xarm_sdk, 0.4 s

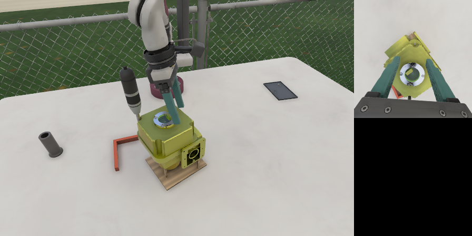R 468 -43 233, 7 20 -98, 92 -38 -1, 56. Camera 866 -125 561, -74 15 -65, 22 97 -4
arm.set_servo_cartesian([468.0, -43.3, 233.5, -179.3, -12.3, 67.3])
arm.set_gripper_position(600)

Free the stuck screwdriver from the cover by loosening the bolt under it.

arm.set_servo_cartesian([468.4, -44.1, 230.7, -179.5, -12.3, 67.4])
